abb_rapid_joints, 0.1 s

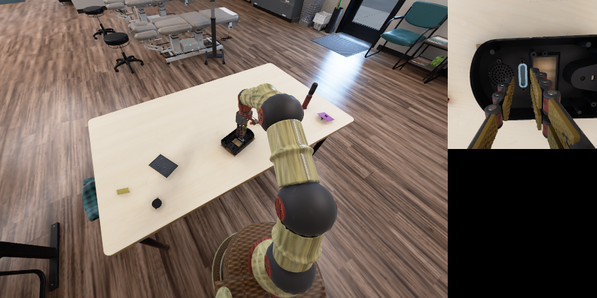R joints 2 26 40 60 -1 54 -38, 715 -23 65, 0 -1 -100, -60 80 -1, 25. Torso joints 124. Base. Camera 52 182 846, 58 -8 -81, -13 -99 0
MoveAbsJ [1.7,25.6,39.7,60.2,-0.6,54.0,-38.5], vmax, fine, tool0;
g_MoveTo 24.9;
Set_torso [123.9];
Set_base [0.0,0.0,0.0];

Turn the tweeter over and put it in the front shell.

MoveAbsJ [1.7,24.8,38.9,60.3,-0.6,55.6,-38.4], vmax, fine, tool0;
g_MoveTo 37.9;
